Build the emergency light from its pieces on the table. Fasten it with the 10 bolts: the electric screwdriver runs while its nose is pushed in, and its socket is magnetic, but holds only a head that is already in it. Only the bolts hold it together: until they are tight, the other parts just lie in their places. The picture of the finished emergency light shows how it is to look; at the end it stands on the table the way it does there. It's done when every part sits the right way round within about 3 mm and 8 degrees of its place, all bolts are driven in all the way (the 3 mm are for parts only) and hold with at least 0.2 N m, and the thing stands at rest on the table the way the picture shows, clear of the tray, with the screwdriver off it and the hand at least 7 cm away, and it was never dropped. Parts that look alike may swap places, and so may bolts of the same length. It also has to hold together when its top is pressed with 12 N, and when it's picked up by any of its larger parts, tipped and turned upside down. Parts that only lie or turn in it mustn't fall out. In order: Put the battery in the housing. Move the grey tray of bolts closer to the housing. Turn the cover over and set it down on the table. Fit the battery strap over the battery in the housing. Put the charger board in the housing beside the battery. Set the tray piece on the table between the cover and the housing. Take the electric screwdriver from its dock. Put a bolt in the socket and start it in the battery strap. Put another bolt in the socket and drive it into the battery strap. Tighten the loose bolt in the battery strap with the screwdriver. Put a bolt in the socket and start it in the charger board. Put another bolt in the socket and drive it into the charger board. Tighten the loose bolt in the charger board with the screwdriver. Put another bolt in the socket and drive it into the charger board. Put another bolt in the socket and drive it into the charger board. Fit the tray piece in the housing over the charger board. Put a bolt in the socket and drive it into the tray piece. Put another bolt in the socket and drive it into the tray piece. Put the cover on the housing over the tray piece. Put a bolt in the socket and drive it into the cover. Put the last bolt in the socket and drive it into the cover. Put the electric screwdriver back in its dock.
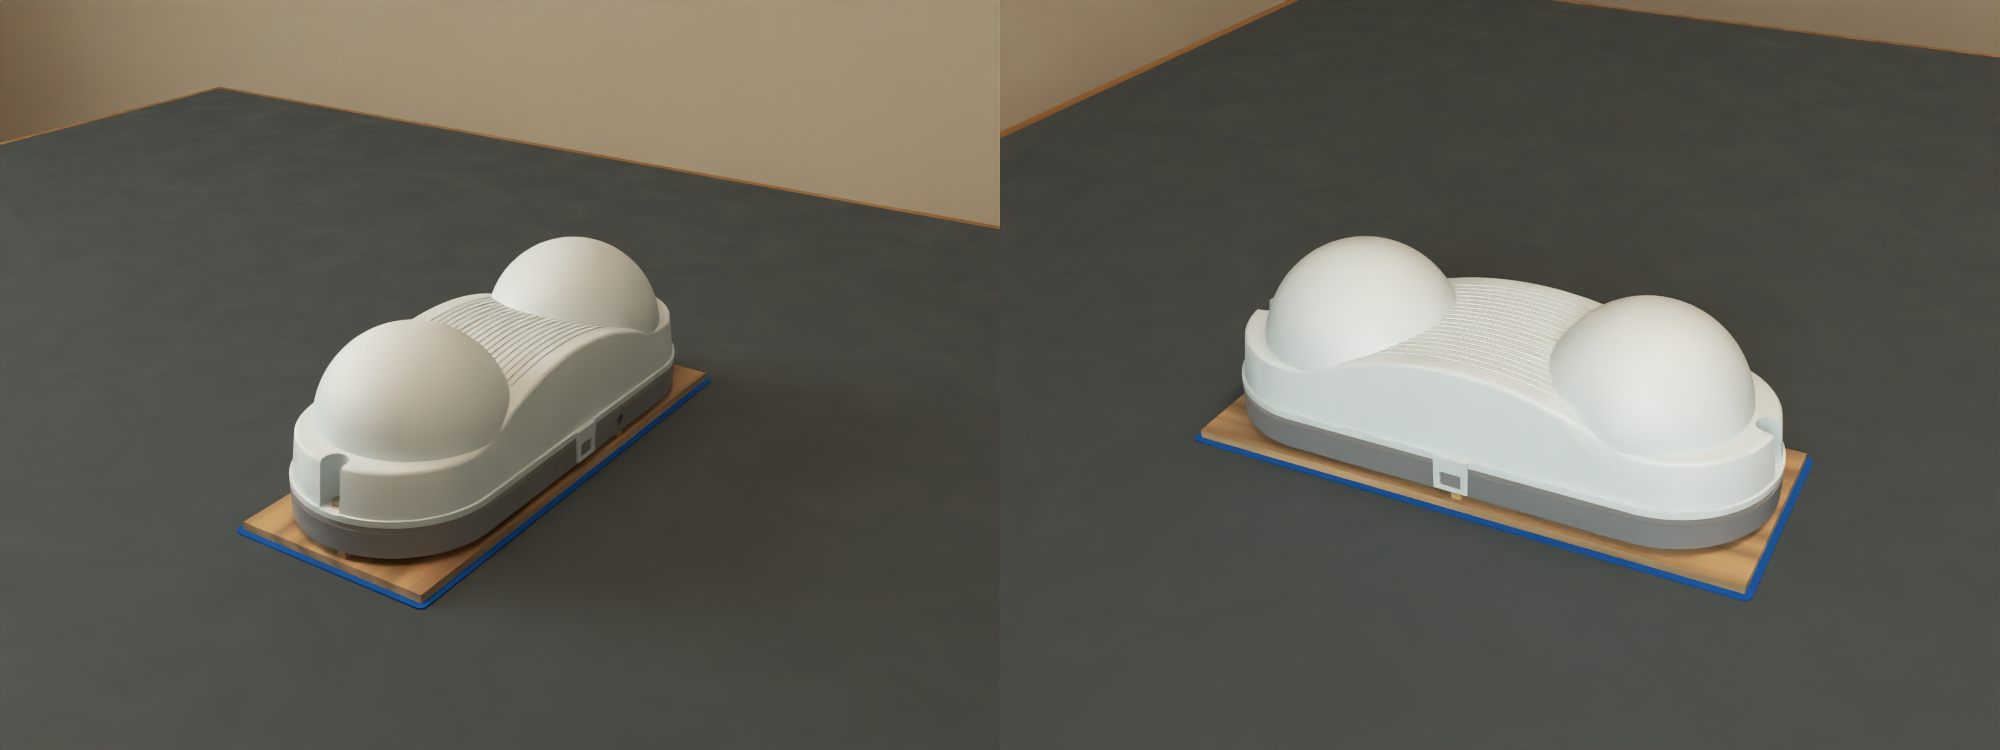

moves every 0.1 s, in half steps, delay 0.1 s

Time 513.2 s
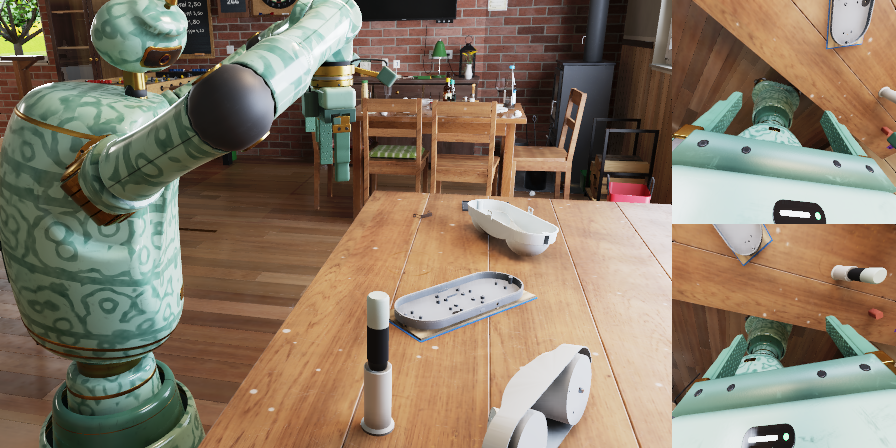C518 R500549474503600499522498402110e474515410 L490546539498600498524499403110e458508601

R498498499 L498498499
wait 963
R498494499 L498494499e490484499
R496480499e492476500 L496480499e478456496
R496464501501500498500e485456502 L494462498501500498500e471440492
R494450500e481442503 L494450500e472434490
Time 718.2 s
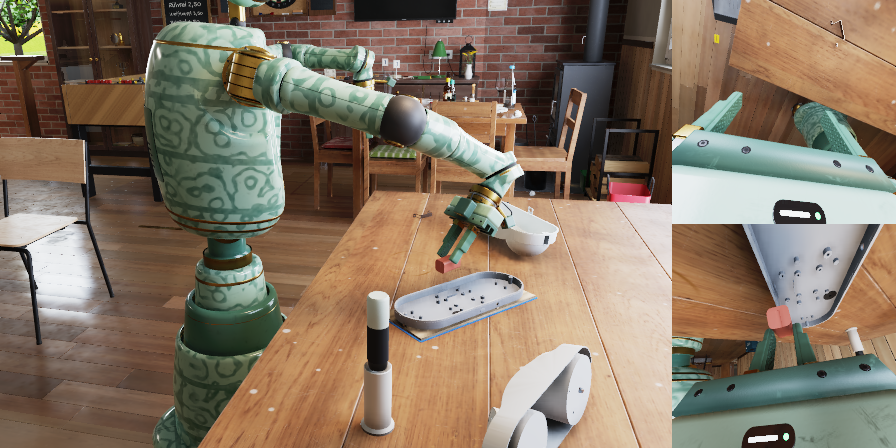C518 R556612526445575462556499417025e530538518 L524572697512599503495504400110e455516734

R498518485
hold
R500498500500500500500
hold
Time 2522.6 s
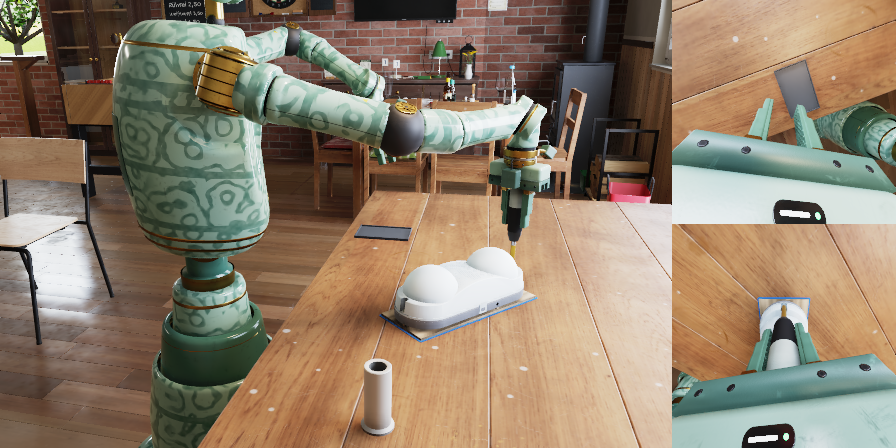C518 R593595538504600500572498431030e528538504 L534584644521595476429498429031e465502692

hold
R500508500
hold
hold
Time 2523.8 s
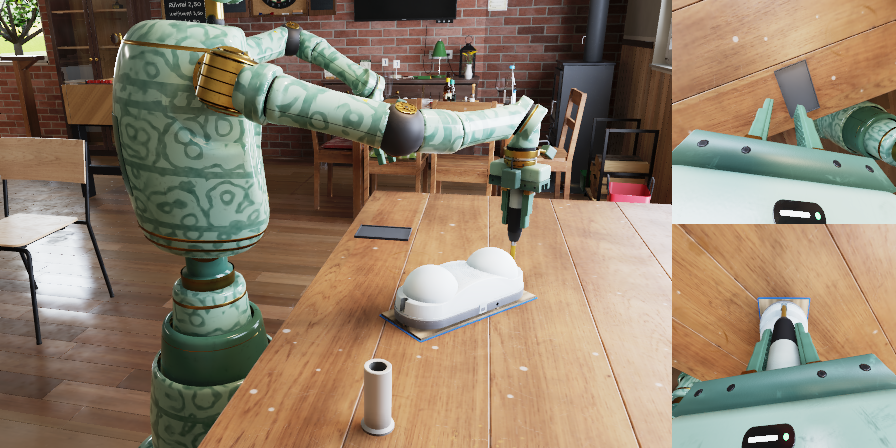C518 R593595538503600500572498431030e528538505 L534584644521595476429498429031e465502692

hold
hold
hold
hold
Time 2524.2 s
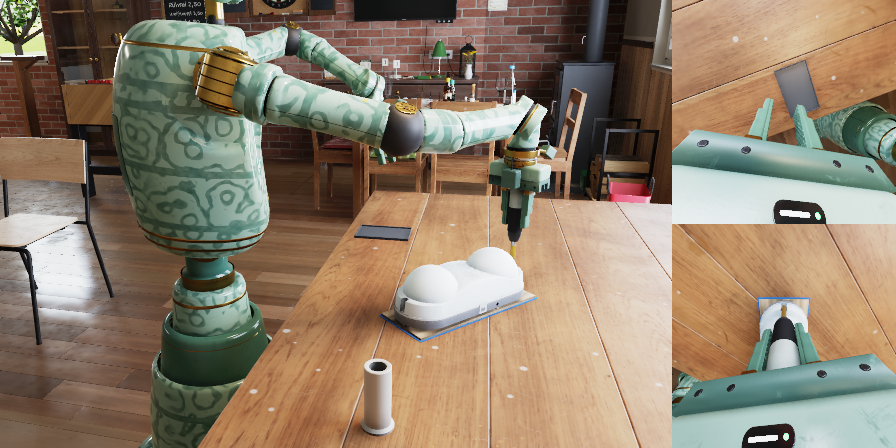C518 R593595538503600500572498431030e528538505 L534584644521595476429498429031e465502692

hold
hold
hold
hold
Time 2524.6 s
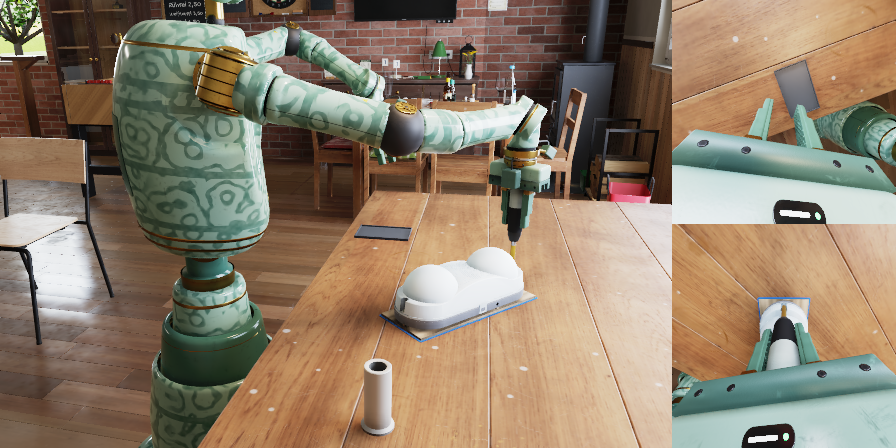C518 R593595538504600500572498431030e528538505 L534584644521595476429498429031e465502692

hold
hold
hold
R501502496504500501500
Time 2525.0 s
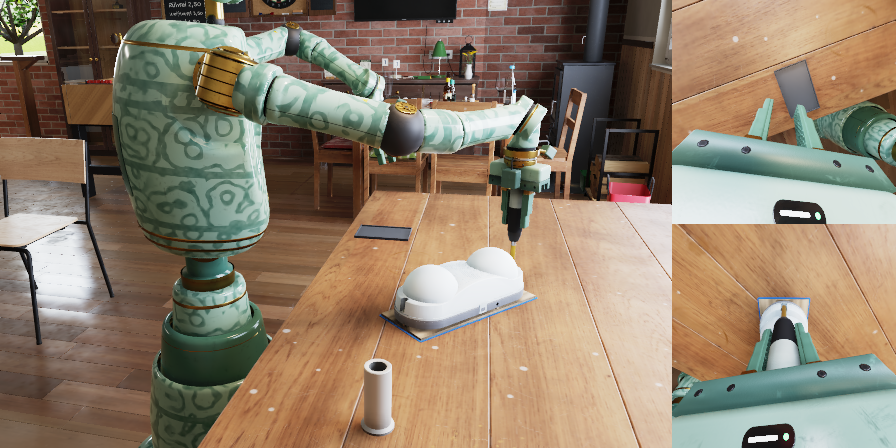C518 R593595538504600500572498431030e528538505 L534584644521595476429498429031e465502692

R504496493509500505500
R500496500500500500500
R492496514488500490500
R493492510
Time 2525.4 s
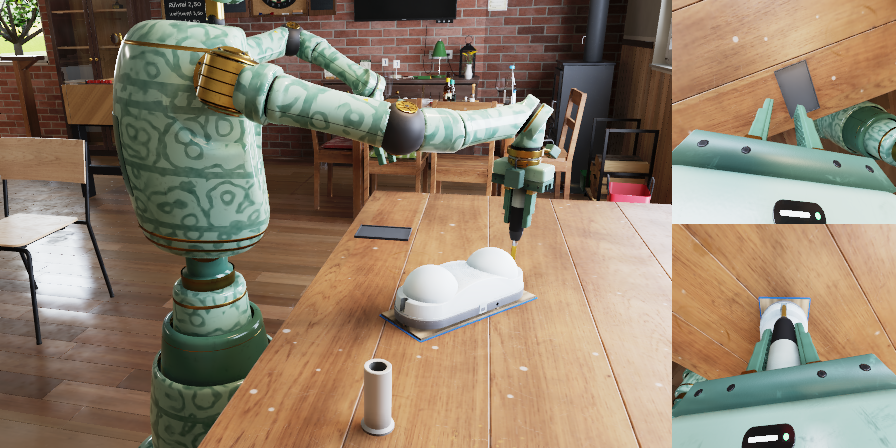C518 R593594537502600502572500431030e529537505 L534584644521595476429498429031e465502692

R501484498504500501500
R504482495
R501490498504500501500
hold
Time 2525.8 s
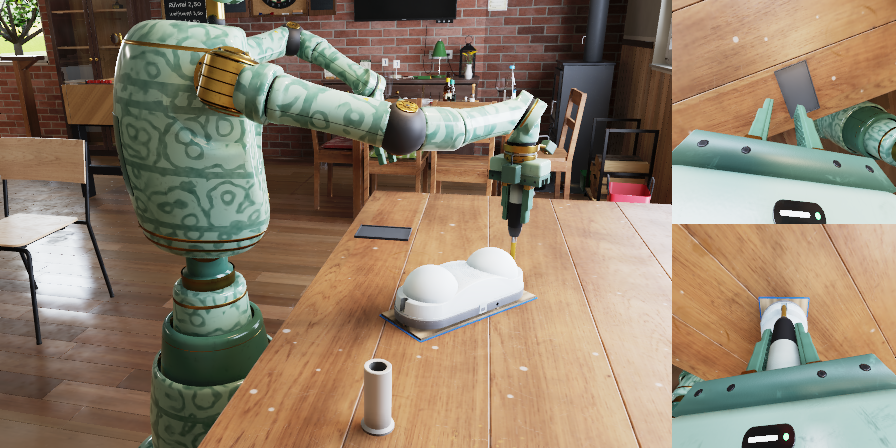C518 R593592538504600501572498431030e529537504 L535584644521595476429498429031e465502692

hold
hold
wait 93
R498494499
R498488499
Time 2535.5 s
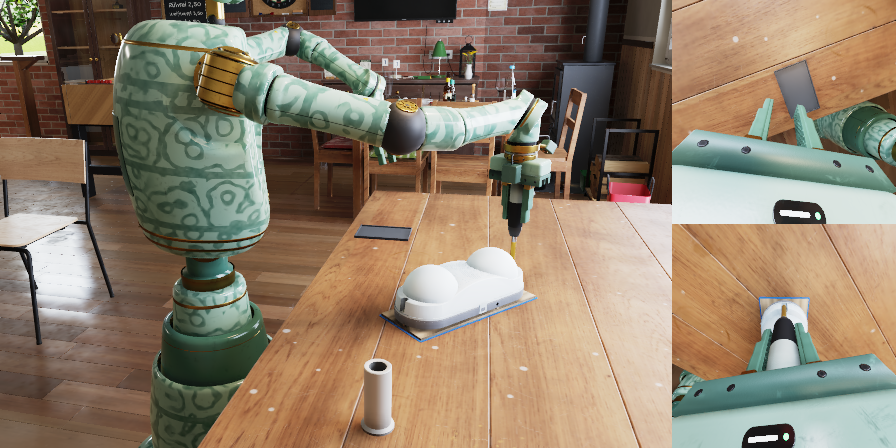C518 R593592538504600501572498431030e529537504 L534584644521595476429498429031e465502692

R499478498
R499468498
R493456496499500502500
R487442494
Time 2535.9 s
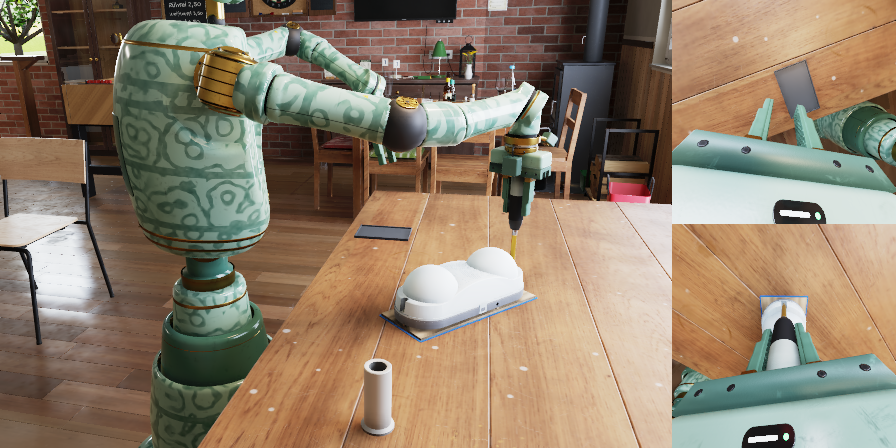C518 R592587538504600501572498431030e529535503 L535584644521595476429498429031e465502692

R477436485500502500500
R463440475500506500500
R446452462499506502500
R432472452499508502500
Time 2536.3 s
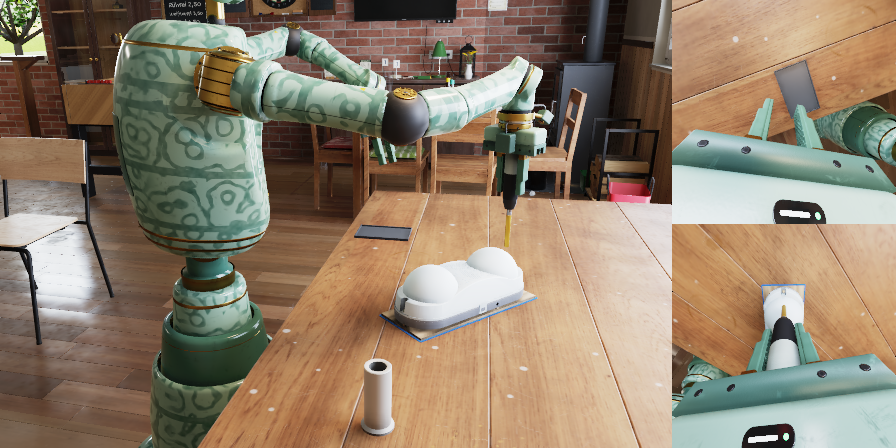C518 R587575534504600500570497429030e528531495 L535584644521595476429498429031e465502692

R426488446499510502500
R423496447501510502500
R433498456501508502500
R451500468499506504500
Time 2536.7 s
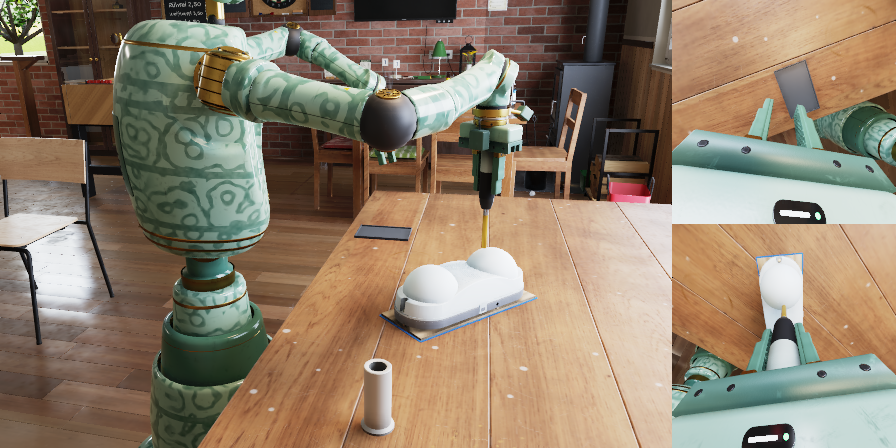C518 R570572522504600500565497424030e518529472 L534584644521595476429498429031e465502692

R472498482
hold
hold
hold
R498498499
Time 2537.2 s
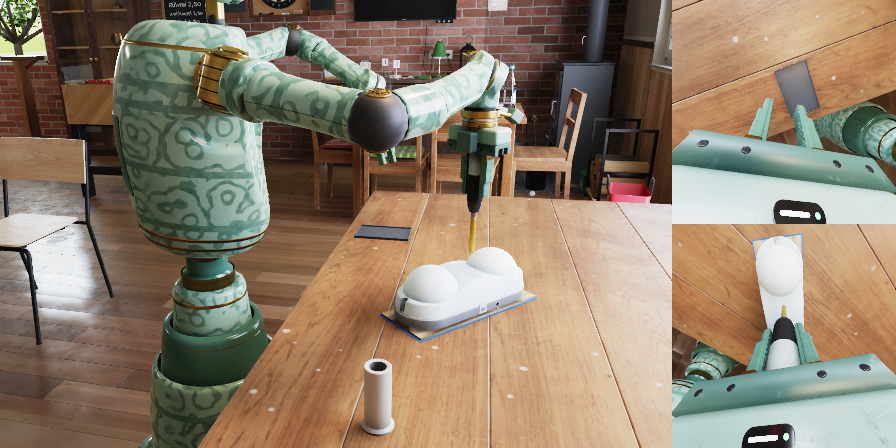C518 R567573520503600500564498423030e516528469 L534584644521595476429498429031e465502692

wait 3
B500499497
B498495487
B496490472
B495484458
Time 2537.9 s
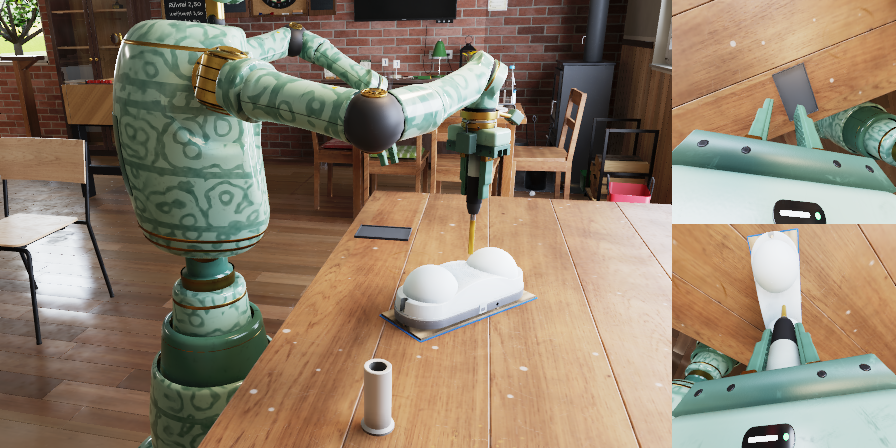C518 R565573515503600499562498422030e515528467 L536584640521595475427498431031e467502690

B494480447
B492477437
B490475431
B490473427
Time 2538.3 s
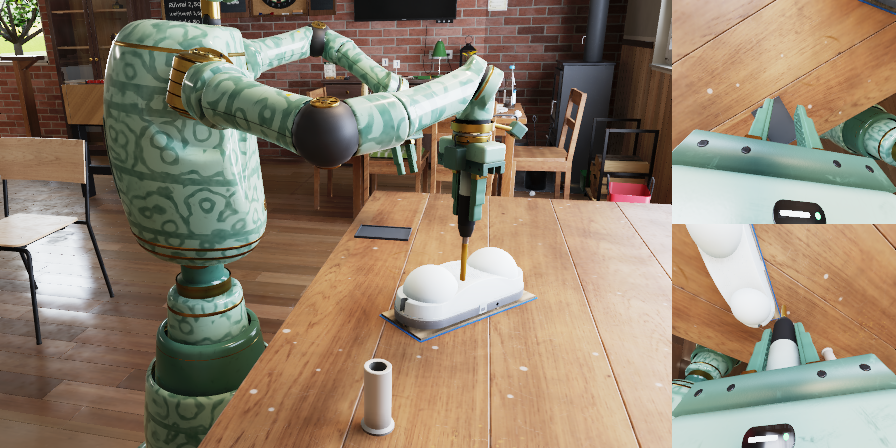C518 R551573477502600499546498411030e491528438 L547584605515595472415498447031e490502667

B490473427
B490474429
B491476436
B493479445
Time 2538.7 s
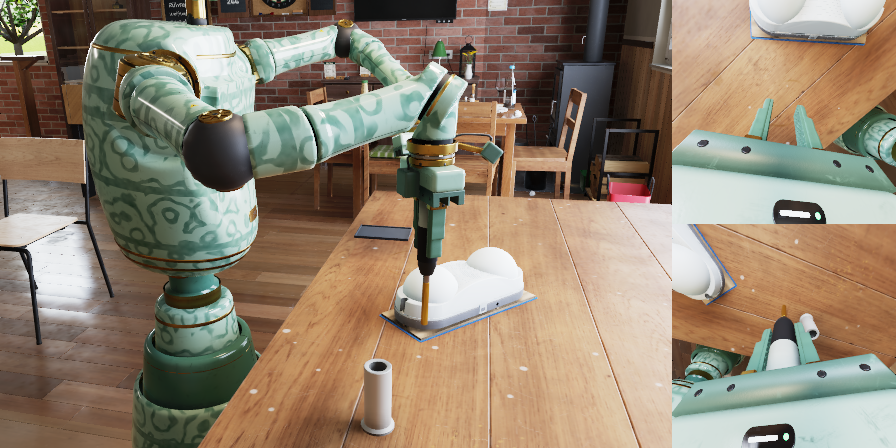C518 R531573443502600499528498404030e468528420 L551584570510595470407498463031e504502645

B495484457
B497489470
B498494485
hold
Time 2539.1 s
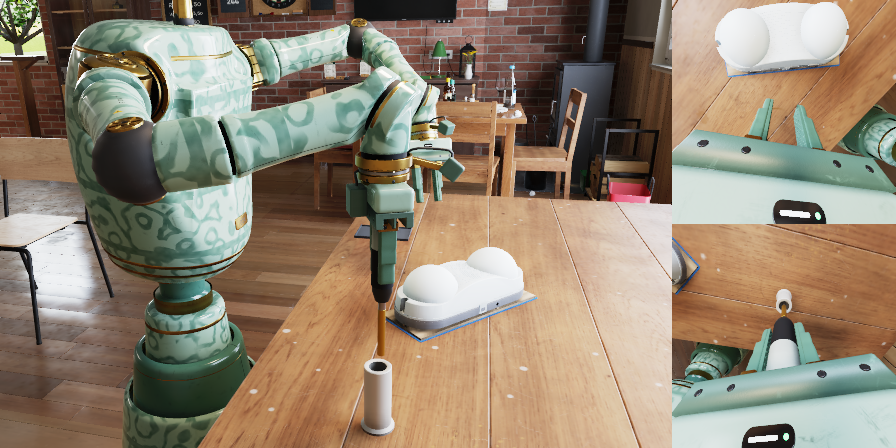C518 R515573425502600499517498402030e448528407 L550584548507595469403498474031e513502626

hold
hold
hold
hold
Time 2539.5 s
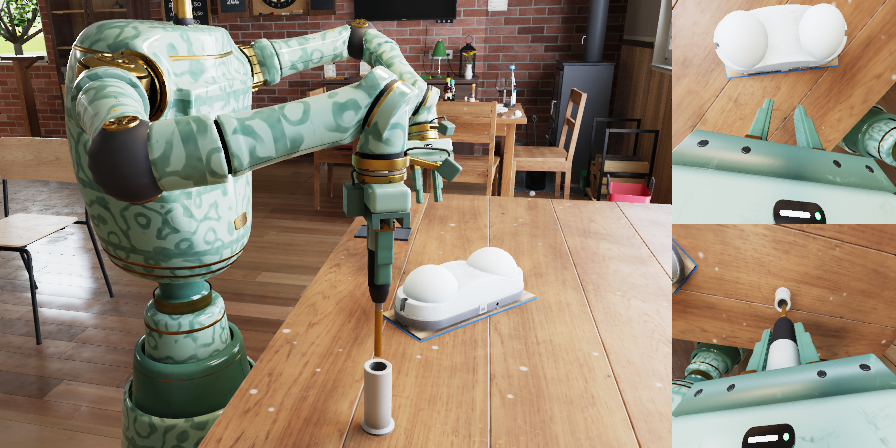C518 R515573425502600498517498401030e446528406 L549584548507595469403498474031e514502624

hold
hold
hold
hold
hold
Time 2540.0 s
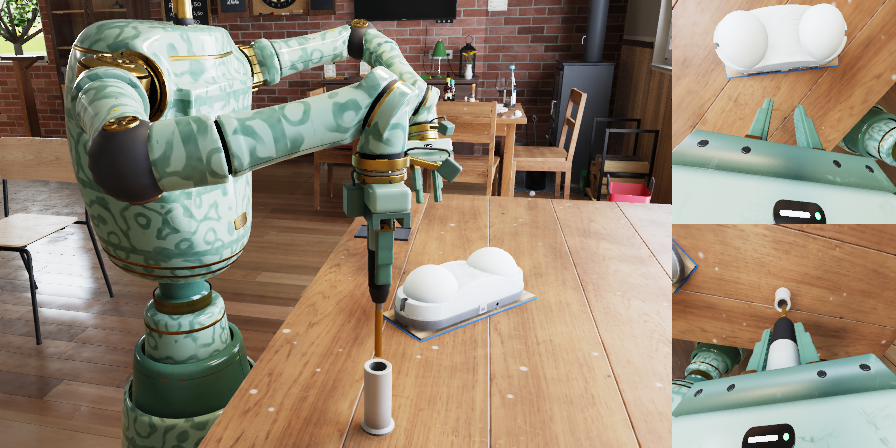C518 R515573425502600498517498402030e446528406 L549584548507595469403498474031e514502625

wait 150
R498500501
R498506501
R499514502
R499526502
R499536502
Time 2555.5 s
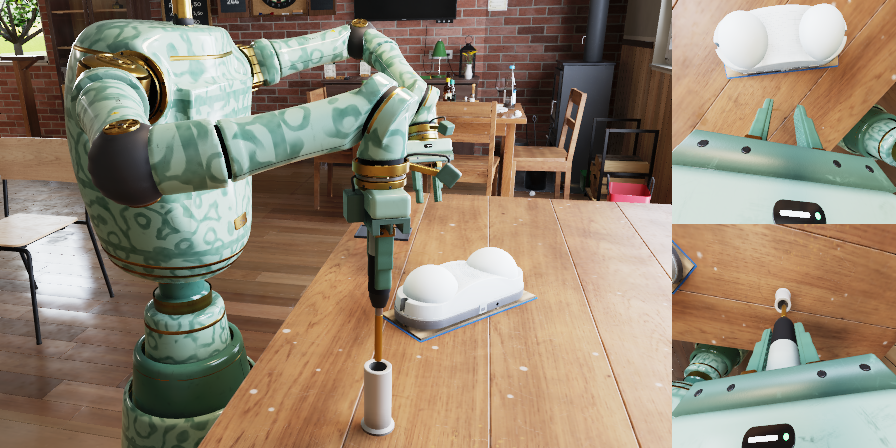C518 R515576425502600498517498402030e446530407 L549584548507595469403498474031e514502625

R499542502501500498500
R499544502
R498548501
R498550501
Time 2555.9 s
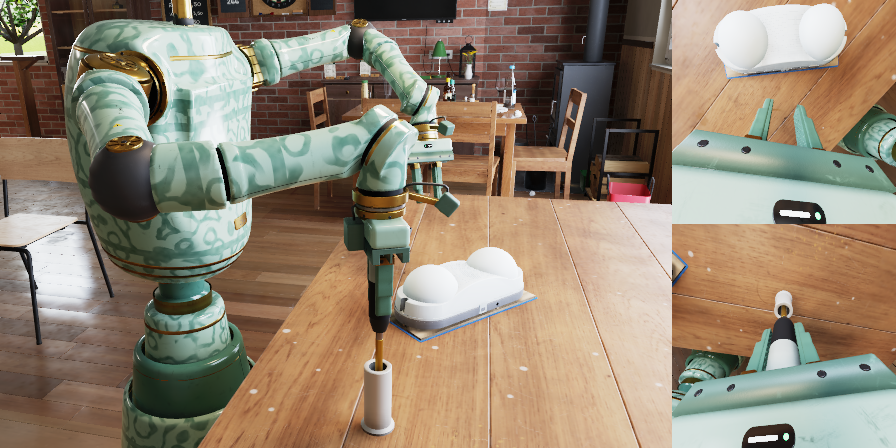C518 R515585425503600499517498402030e445534407 L549584548507595469403498474031e514502625

R498546501
R498540501
R499532502
R499522502
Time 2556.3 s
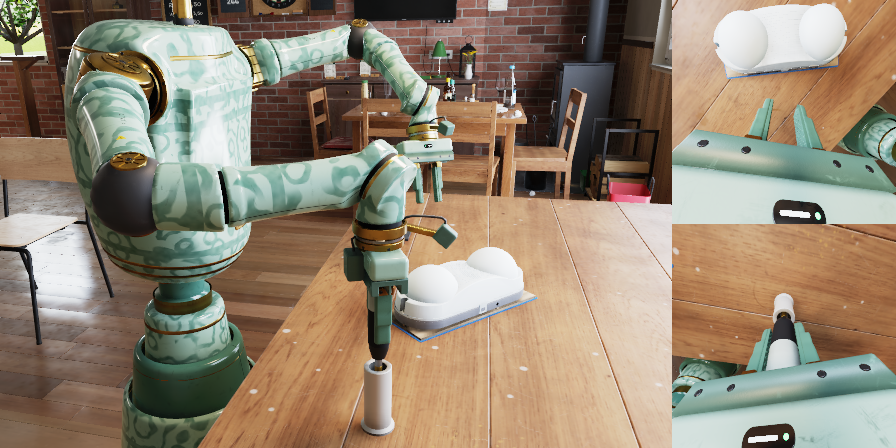C518 R515595425503600499517498402030e445539408 L549584548507595469403498474031e514502625

R498512499
R498506499
hold
hold
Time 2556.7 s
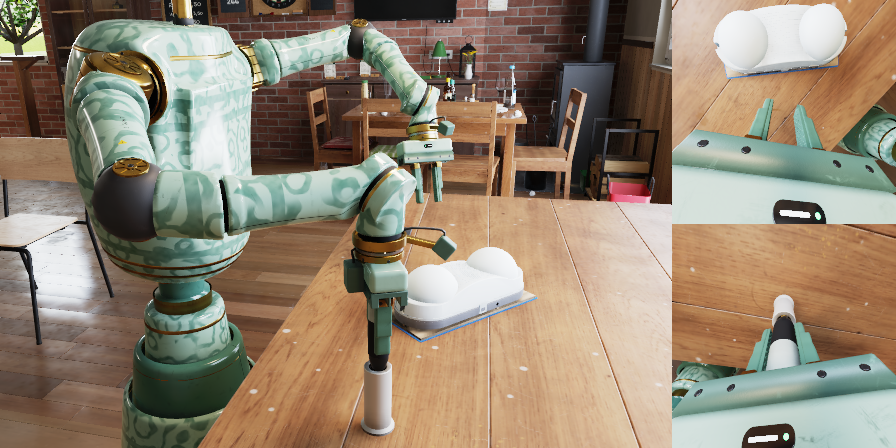C518 R515599425503600499517498402030e445540409 L549584548507595469403498474031e514502625

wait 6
R500500500
hold
R498502501
R498504501
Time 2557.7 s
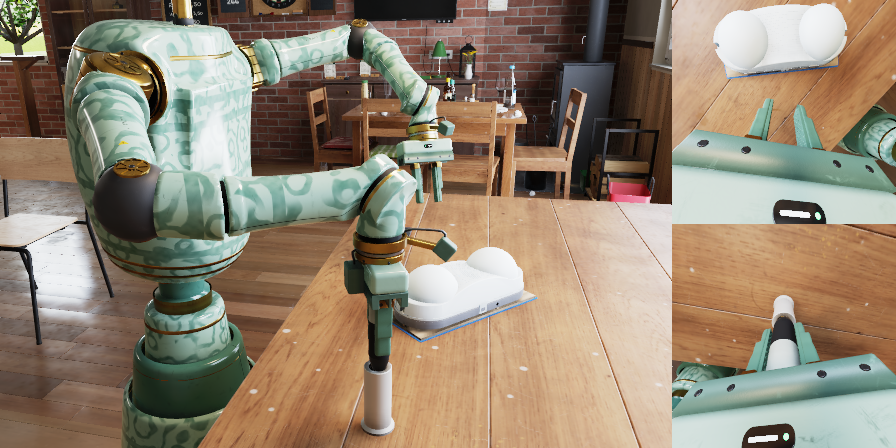C518 R515599425503600499517498402030e445541409 L549584548507595469403498474031e514502625

R498506499
R498506499
R499506502
R500496500
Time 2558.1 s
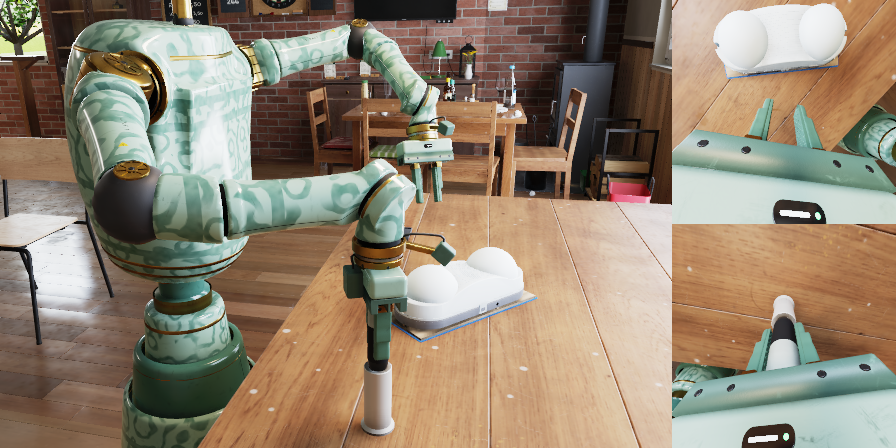C518 R515601425503600499517498402030e445541409 L549584548507595469403498474031e514502625

R500494500
hold
hold
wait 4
R500498500500500500520
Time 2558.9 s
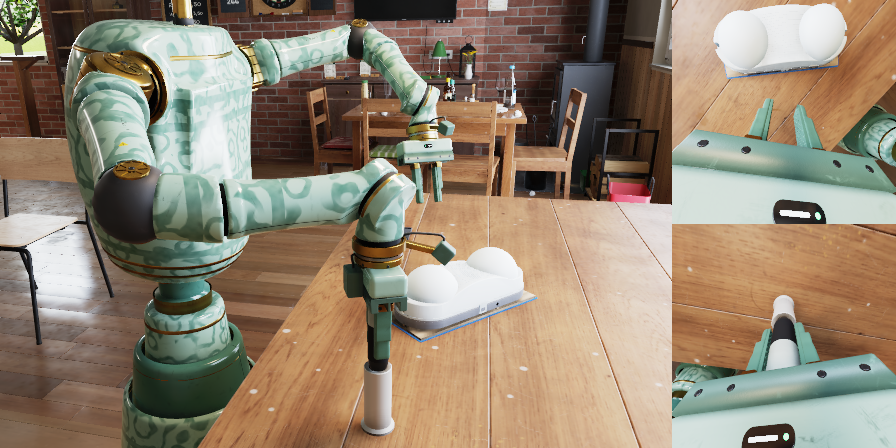C518 R515600425503600499517498402030e445541409 L549584548507595469403498474031e514502625

hold
hold
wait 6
R498496501
R498488501
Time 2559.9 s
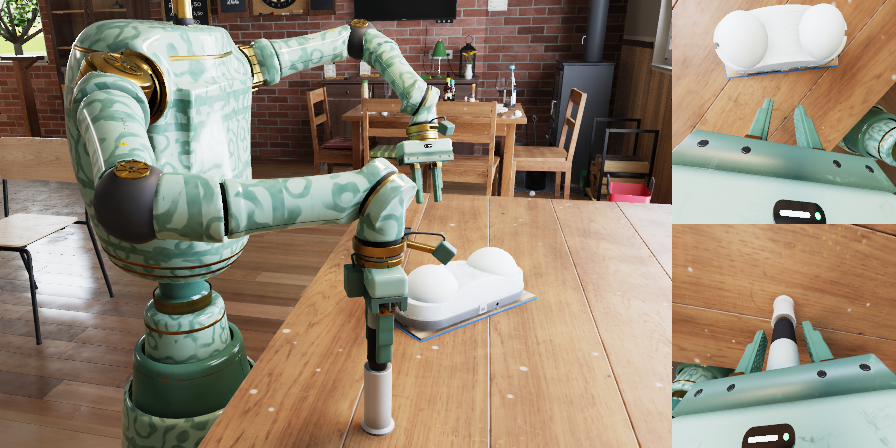C518 R515600426503600499517498402050e445541409 L549584548507595469403498474031e514502625

R498476499
R497464497
R496456499
R499450502
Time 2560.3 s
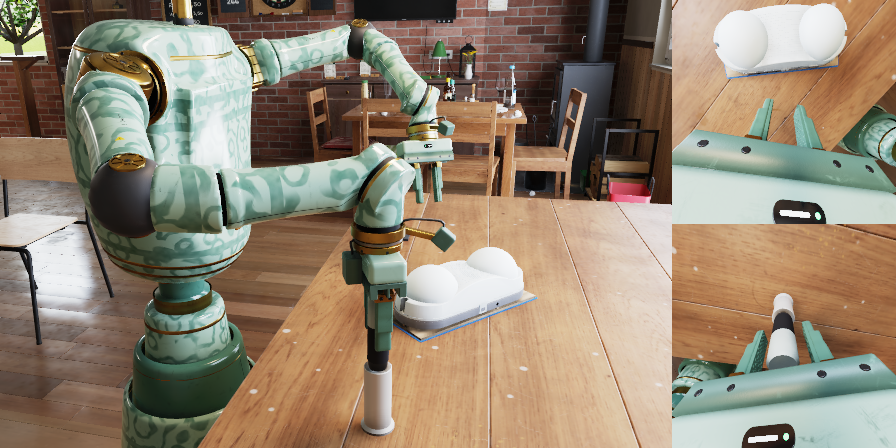C518 R514593425503600499517498402050e444538408 L549584548507595469403498474031e514502625

R501438502
R504426501
R502426501
R500434500
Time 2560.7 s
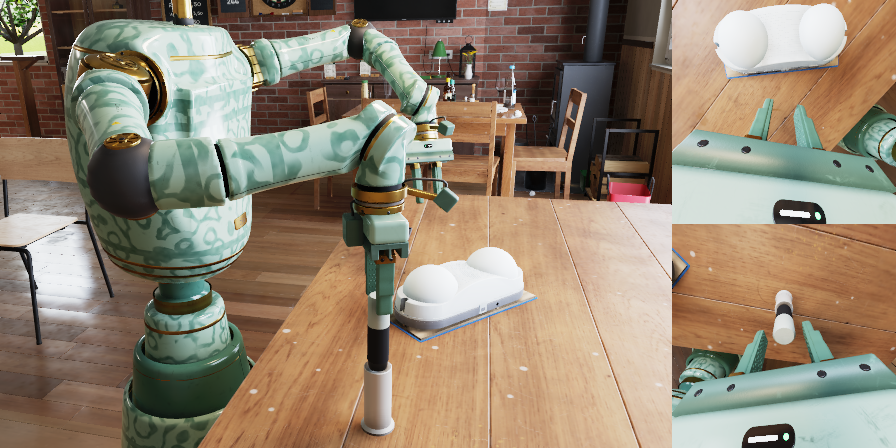C518 R515578426503600499517498402050e446531407 L549584548507595469403498474031e514502625

R500456500
hold
hold
R498500499
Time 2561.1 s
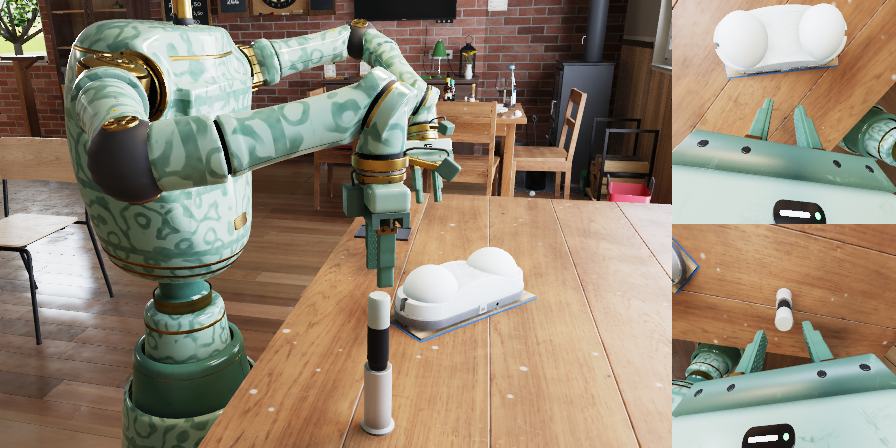C518 R515573426503600499517498402050e446528406 L549584548507595469403498474031e514502625

hold
hold
hold
hold
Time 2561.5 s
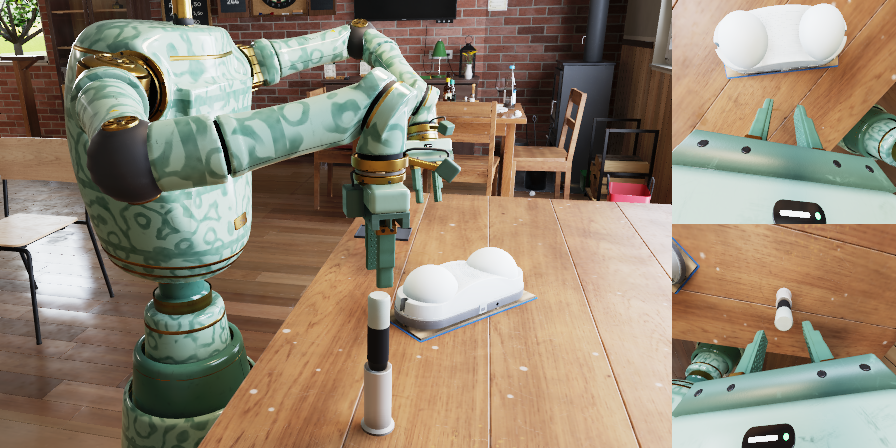C518 R515573425503600499517498402050e446528406 L549584548507595469403498474031e514502625

hold
hold
hold
hold
